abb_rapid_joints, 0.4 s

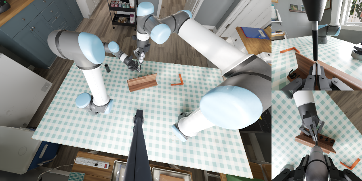R joints 39 10 80 91 91 -7, 417 43 344, 2 1 -100, 72 -70 1, 35. L joints 2 20 111 68 31 24, 427 66 165, -49 -84 -24, -87 50 0, 2. Camera -100 9 842, 42 6 -91, 15 -99 0
T_ROB_R: MoveAbsJ [39.4,10.0,79.9,90.7,90.6,-6.6], vmax, fine, tool0;
T_ROB_R: g_MoveTo 35.3;
T_ROB_L: MoveAbsJ [2.1,19.7,110.5,68.1,31.0,24.2], vmax, fine, tool0;
T_ROB_L: g_MoveTo 2.0;

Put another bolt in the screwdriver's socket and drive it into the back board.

T_ROB_R: MoveAbsJ [39.6,9.9,81.0,91.6,90.6,-7.7], vmax, fine, tool0;
T_ROB_R: g_MoveTo 26.3;
T_ROB_L: g_MoveTo 0.0;
